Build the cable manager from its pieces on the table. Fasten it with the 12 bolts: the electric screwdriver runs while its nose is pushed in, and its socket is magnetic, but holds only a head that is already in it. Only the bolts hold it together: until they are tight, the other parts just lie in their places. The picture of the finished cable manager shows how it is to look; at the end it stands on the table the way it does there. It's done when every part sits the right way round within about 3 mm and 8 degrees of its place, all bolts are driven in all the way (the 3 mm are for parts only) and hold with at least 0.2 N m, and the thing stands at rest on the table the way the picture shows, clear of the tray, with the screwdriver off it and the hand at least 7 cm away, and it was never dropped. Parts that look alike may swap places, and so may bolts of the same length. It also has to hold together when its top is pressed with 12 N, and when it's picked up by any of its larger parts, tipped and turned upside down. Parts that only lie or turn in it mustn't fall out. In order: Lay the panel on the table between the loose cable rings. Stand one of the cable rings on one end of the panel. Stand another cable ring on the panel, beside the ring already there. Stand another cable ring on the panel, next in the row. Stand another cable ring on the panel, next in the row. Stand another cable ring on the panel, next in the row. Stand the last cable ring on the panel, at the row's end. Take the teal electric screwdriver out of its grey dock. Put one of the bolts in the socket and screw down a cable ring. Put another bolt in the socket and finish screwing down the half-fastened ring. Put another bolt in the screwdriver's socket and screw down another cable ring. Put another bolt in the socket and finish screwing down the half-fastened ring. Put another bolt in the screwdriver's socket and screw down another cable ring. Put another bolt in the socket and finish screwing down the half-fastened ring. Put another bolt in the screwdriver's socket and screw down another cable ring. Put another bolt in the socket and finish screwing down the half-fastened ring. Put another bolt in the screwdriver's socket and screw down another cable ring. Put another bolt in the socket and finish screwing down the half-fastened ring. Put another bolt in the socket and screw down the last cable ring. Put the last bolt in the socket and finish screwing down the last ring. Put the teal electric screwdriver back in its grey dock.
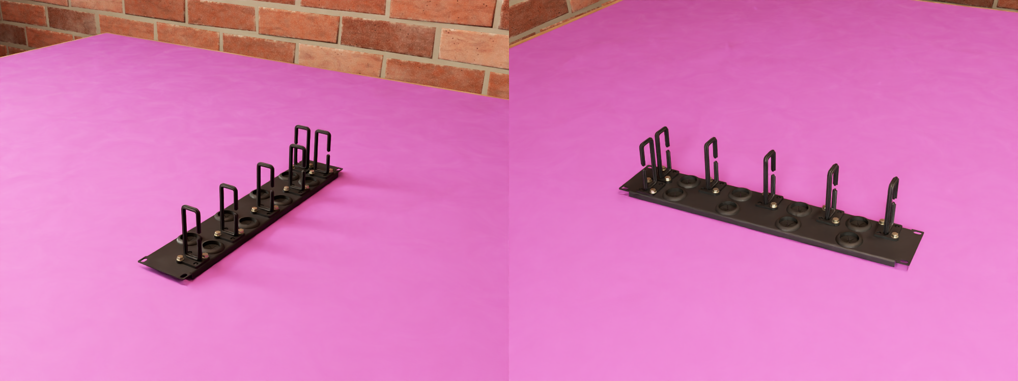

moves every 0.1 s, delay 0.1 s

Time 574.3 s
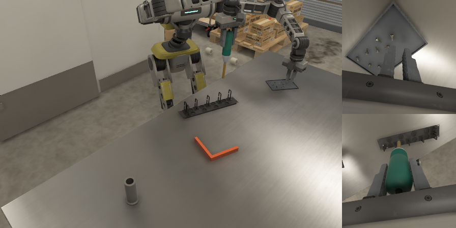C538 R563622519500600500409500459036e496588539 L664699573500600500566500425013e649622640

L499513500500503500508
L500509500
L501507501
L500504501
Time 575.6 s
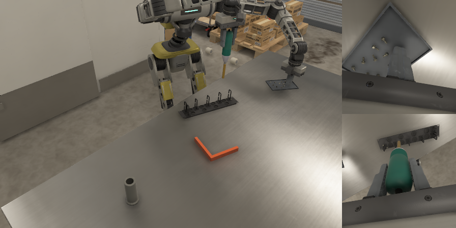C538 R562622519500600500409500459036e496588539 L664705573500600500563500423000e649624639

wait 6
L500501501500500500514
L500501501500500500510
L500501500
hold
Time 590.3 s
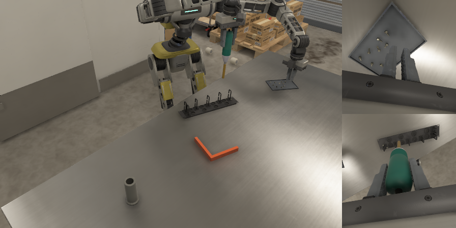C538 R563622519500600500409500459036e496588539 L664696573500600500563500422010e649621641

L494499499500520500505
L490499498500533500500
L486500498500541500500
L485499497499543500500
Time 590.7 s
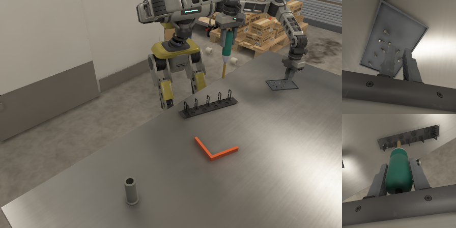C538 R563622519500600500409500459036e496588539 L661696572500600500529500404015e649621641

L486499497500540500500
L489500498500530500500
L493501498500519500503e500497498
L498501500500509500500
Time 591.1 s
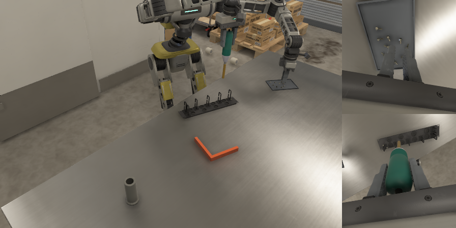C538 R563622519500600500409500459036e496588539 L655696571500600500478500403016e649622641

L499500500500502500496
hold
L500500500
hold
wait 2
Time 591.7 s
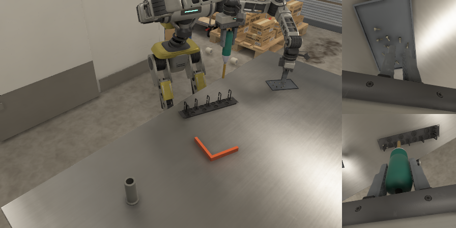C538 R563622519500600500409500459036e496588539 L655696571500600500473500404014e649621640

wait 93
L500500500500500500497
L500502500500500500507
L499506500500500500505
L500512500500501500500
L500516500
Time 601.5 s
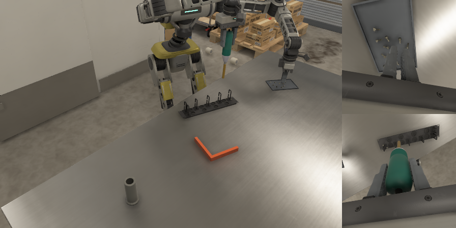C538 R563622519500600500409500459036e496588539 L655698571500600500473500404008e649621640

L500514500
L500510501
L501507500
L501506500
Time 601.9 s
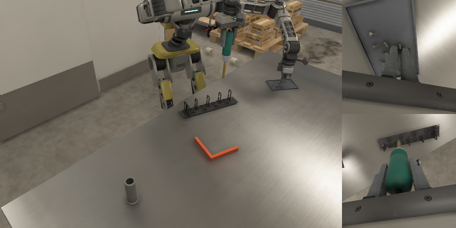C538 R563622519500600500409500459036e496588539 L655703571500600500473500404008e649623639

L500504501
L500502501
L500501500
hold
L500501500500501500503
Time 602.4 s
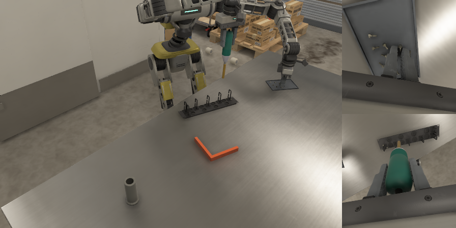C538 R562622519500600500409500459036e496588539 L655705571500600500473500404008e648624638

L500501500500501500503
L500501500500500500496
hold
hold
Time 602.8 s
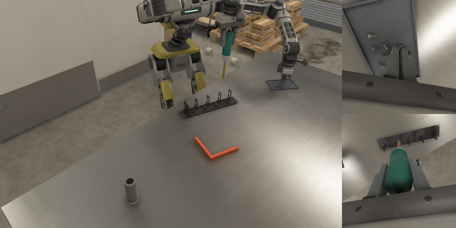C538 R562622519500600500409500459036e496588539 L655705571500600500472500404004e648624638

L500501500500500500495
hold
hold
hold
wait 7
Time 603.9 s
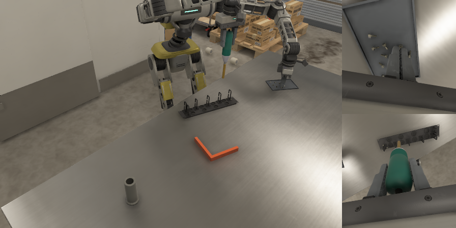C538 R562622519500600500409500459036e496588539 L655705571500600500472500404002e648624638

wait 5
R503501502 L500500500
R515508508 L500497500
R524513512 L498492498499502501500
R517509509 L491486493498508504500
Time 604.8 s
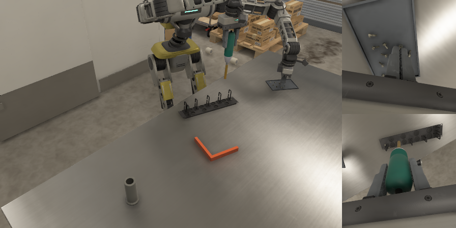C538 R567624522500600500409500459036e498589539 L655704571500600500472500404002e649624638

R505502503500501500500 L482484488496515507500
L471485482492522510500
R499499500 L464488478489528513500
L461490477487531513500
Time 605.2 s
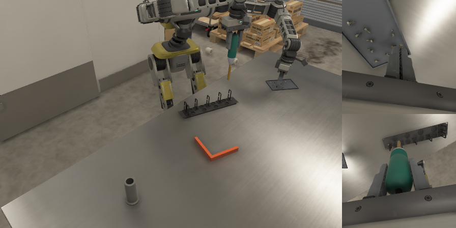C538 R569626523500600500408500460036e502590540 L645698565487599493448487415002e649623638

L459490477485531512500
L459489477483530511500
L460488478481530511500e498505493
L460487477479529510500
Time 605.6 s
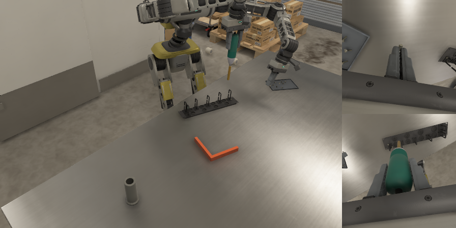C538 R569626523500600500408500460036e502590540 L628693555464591482421460453002e648626635

L461488477478527509500
L461488477476526508500
L461488477474525507500
L461488478473524506500
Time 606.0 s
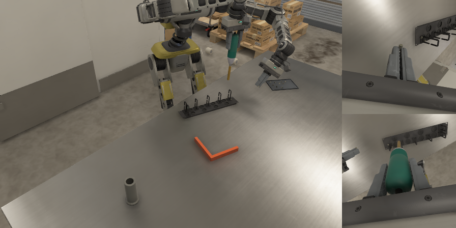C538 R569626523500600500408500460036e501590540 L610687544443577472419442505002e646630631

L462488479472522506500
L460487479470521505500
L459486478468519505500
L460485477468517504500
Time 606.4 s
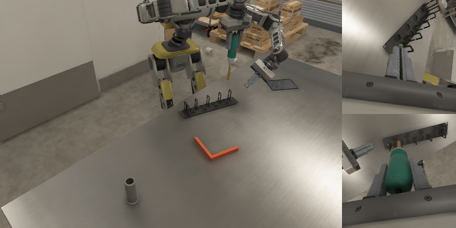C538 R569626523500600500408500460036e501590540 L593682535426557464434449555002e643638626

L462485477467515503500
L463485478466513503500
L467487481468511503500e482523486
L475491485475507502500
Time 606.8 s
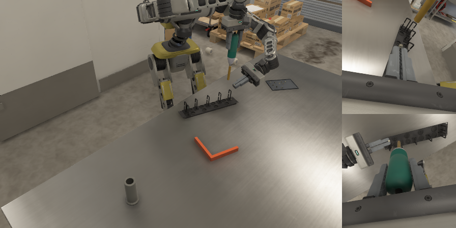C538 R569626523500600500408500460036e501590540 L578676526417537459449478583002e636649620

L483494490484504501500
L492497495492502500500
hold
hold
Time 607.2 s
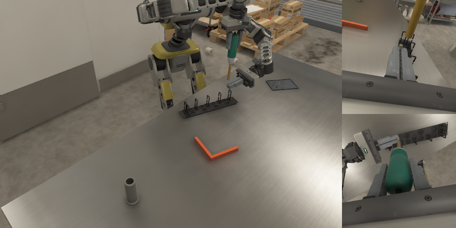C538 R569626523500600500408500460036e502590540 L570673521413524457456500590002e631655616

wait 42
R500500500
R500501499
R501504497
R502505496
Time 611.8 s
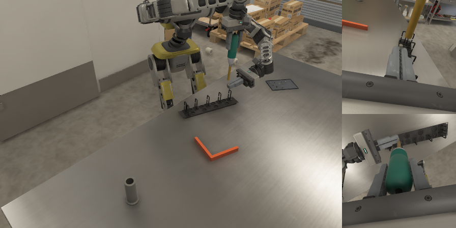C538 R569627523500600500408500460036e502590540 L570673521413524458456500590002e631655616

R502506498
R501505499
R501504500 L499499500
R500502500
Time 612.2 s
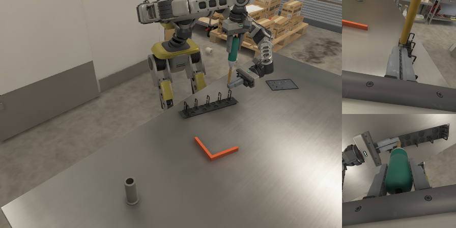C538 R570629522500600500408500460036e502592540 L570673521413524458456500590002e631655616

R500502500
R500502499
R500503500
R500505500
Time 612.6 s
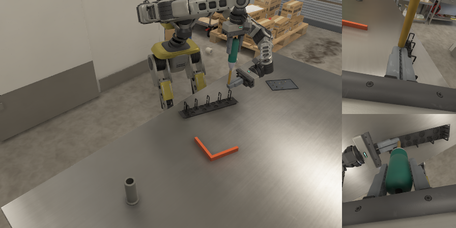C538 R570631521500600500408500460036e502592539 L570674521413524458456500590002e631654616

R500506500 L500497500499500501500
R500506500
L500496500498500503500
R500504500 L501496499497500505500
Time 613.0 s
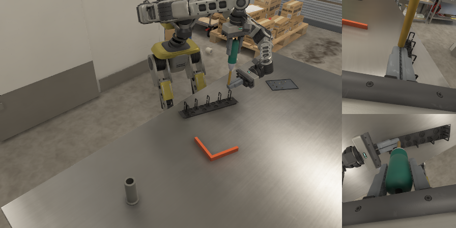C538 R570632521500600500408500460036e502593539 L570674521413525458456500590002e631655616

L500497499496500509500
L499498499494500513500
L499497499493500514500
L499498500494500513500
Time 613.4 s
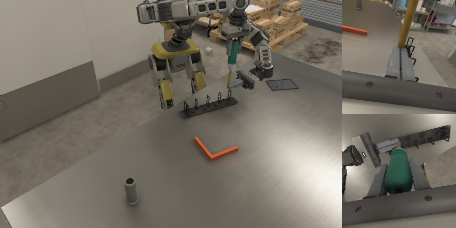C538 R570632521501600500408500460036e501593539 L570674521411512457456500590002e627660616

L499498500496500508500
hold
R500501501
R500500501
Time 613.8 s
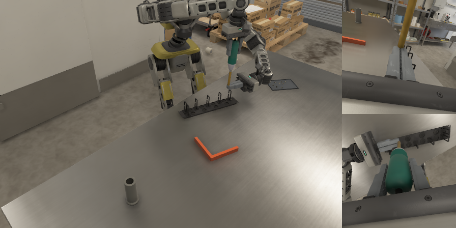C538 R570632521500600500408500460036e502593539 L570674521410499457457500590002e623664616

R500499501
R500498501
hold
hold
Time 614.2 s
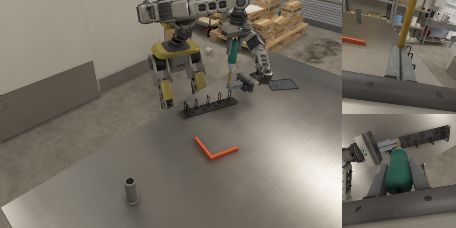C538 R570632521500600500408500460036e502593539 L570673521410499457457500590002e623664616

hold
hold
hold
hold
hold
hold
hold
hold
L500499500
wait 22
L500500500500500501515
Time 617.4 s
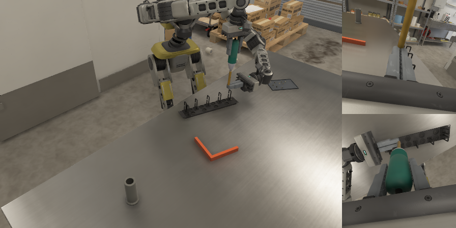C538 R570632521500600500408500460036e502593539 L570673521410499457457500590002e623664616

L500500500500500501513
L500500500500500500505
R500497500
R500494500
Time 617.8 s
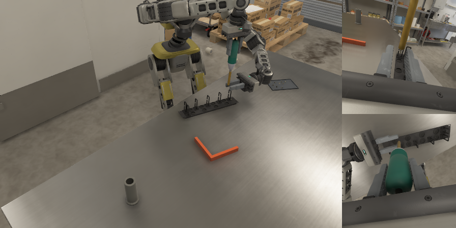C538 R570632521500600500408500460036e502593539 L570673521410498457457500590022e623664616

R500491501 L502501502
R499490503 L505501504500500500496
R498502509 L511502511501500498500
R497519516 L517504518502500496491
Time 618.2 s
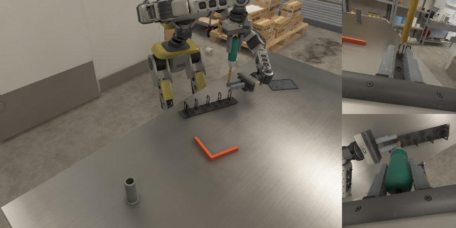C538 R570629522500600500408500460036e502592540 L572673522410499457457500590018e624664617

R497532520500500501500 L518509527504501492500
R497537521 L516513535506502488492
R497536517 L511516533506502487500
R498533511 L505519525505502489500
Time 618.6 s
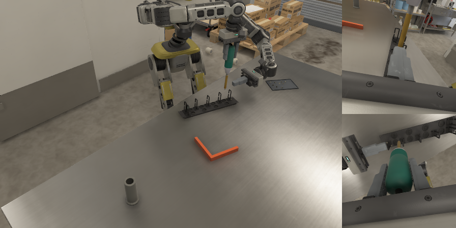C538 R569644531500600500409500460036e498597536 L579678535410515458458500591000e632660627

R498530504 L498519512503502493500
R499526501 L492519501501501497500
R499519499 L492516497
R499512499 L495514499
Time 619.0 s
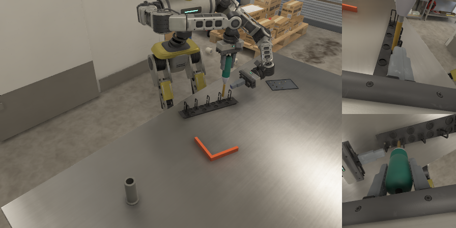C538 R568657533500600500408500460036e496603534 L577686539411524460459500591000e634659631

R500505500 L498510500
L499511501
L501511501
hold
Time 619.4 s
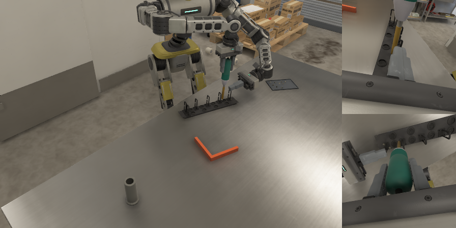C538 R568659533500600500408500460036e496605534 L576687538411522460459501591000e632661630

R500499499
hold
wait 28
R500500499
R499502498
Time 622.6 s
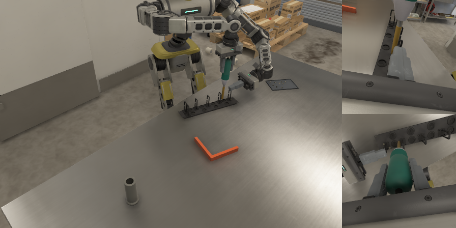C538 R568659533500600500408500460036e496605534 L576687538411521460460501591000e632661630

R499503497
R498503497
R498502498
R499502499
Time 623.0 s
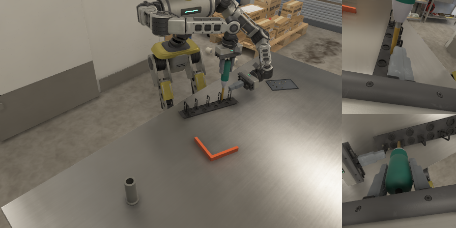C538 R567660532500600500408500460036e495605533 L576687538411521460460501591000e632661630

hold
R501502500
R500502500
R500502500
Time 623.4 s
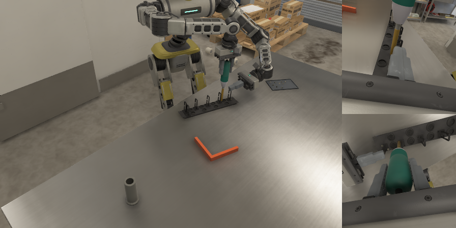C538 R567661532500600500408500460036e495606533 L576687538411521460460501591000e632661630

R501502499
R501503499
R500503499
hold
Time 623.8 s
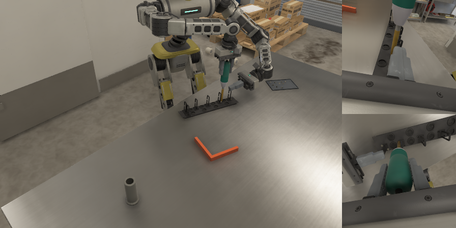C538 R567662532500600500408499460036e495606533 L576687538411521460460501591000e632661630

R500503499
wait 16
R501501499
R502500499
R502500499
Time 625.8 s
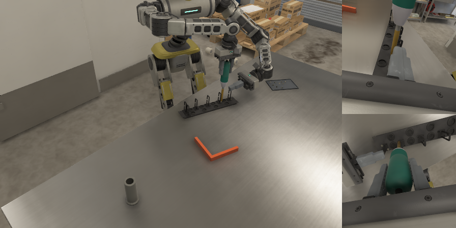C538 R567662532499600500408499460036e495606533 L576687538411521460459501591000e632661630

R502501499
R502501499500500500500
R502501499
R501500499
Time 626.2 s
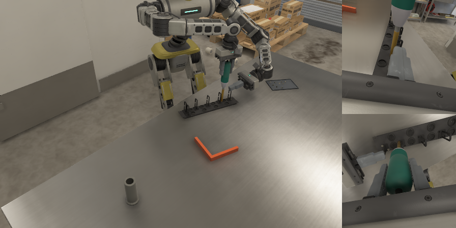C538 R568662532499600500408499460036e496606533 L576687538411521460460501591000e632661630

R499500500
R498501500
hold
hold
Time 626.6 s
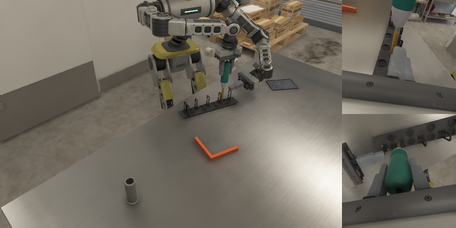C538 R567663532500600500408499460036e495607533 L576687538411521460460501591000e632661630

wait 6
R500501500
R500503500
R500504500
R500506500
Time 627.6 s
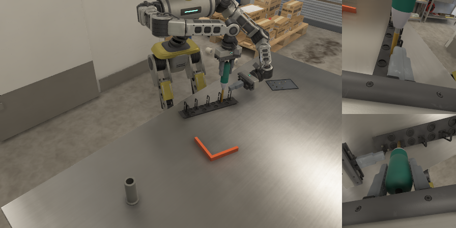C538 R567663532500600499408499460036e495607533 L576687538411521460460501591000e632661630

R500507500
R499507500
hold
R500506499
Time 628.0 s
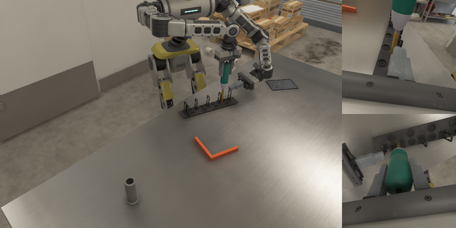C538 R567664532500600499408500460036e495607533 L576687538411521460459501591000e632661630

R500506499
hold
hold
hold
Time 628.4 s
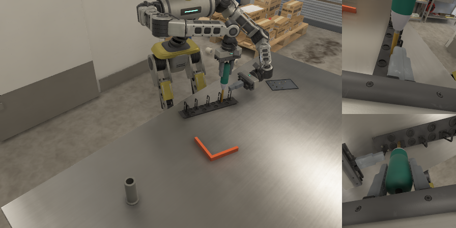C538 R567664532500600499408499460036e495607533 L576687538411521460459501591000e632661630

hold
hold
hold
hold
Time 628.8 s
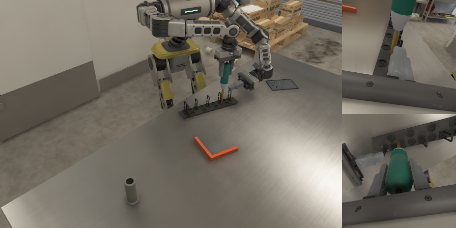C538 R567664532500600499408499460036e495607533 L576687538411521460459501591000e632661630

hold
hold
hold
hold
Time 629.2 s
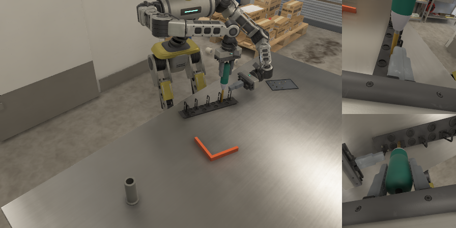C538 R567664532500600499408499460036e495607533 L576687538411521460459501591000e632661630

hold
hold
hold
hold
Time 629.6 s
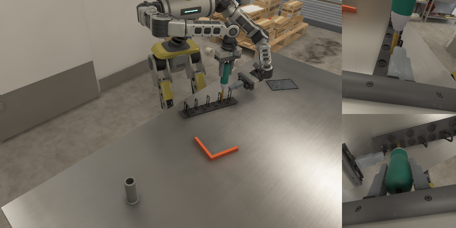C538 R567664532500600499408499460036e495607533 L576687538411521460459501591000e632661630

hold
hold
hold
hold
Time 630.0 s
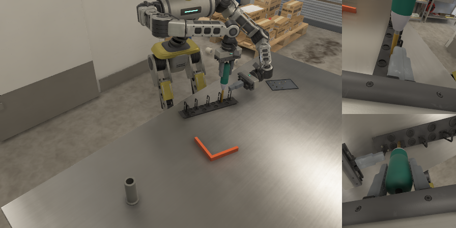C538 R567664532500600499408499460036e495607533 L576687538411521460459501591000e632661630

hold
hold
hold
hold
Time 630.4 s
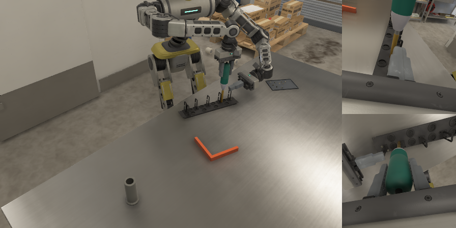C538 R567664532500600499408499460036e495607533 L576687538411521460459501591000e632661630

hold
hold
hold
hold
